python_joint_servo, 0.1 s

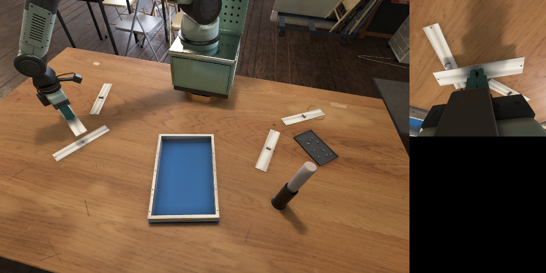R joints 45 58 -6 87 10 35 -21, 359 -445 75, 0 0 -100, -57 -82 0, 7. Camera 777 154 651, -61 -11 -79, -22 97 4
arm.servo_j([0.787, 1.019, -0.109, 1.510, 0.167, 0.619, -0.373])
arm.gripper.move(0.007)

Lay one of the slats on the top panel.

arm.servo_j([0.700, 0.940, -0.099, 1.657, 0.144, 0.553, -0.369])
arm.gripper.move(0.000)
